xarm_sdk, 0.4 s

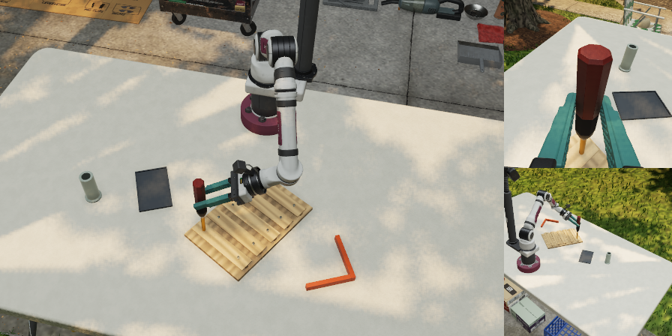R 491 -71 171, 24 -87 -43, -96 -27 2, 28. Camera 1215 227 1241, -62 -14 -77, -23 97 1
arm.set_servo_cartesian([491.4, -71.4, 171.0, 177.0, -64.7, -71.3])
arm.set_gripper_position(296)

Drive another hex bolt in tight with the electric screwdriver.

arm.set_servo_cartesian([524.8, -62.2, 165.6, 148.3, -61.0, -45.7])
arm.set_gripper_position(0)
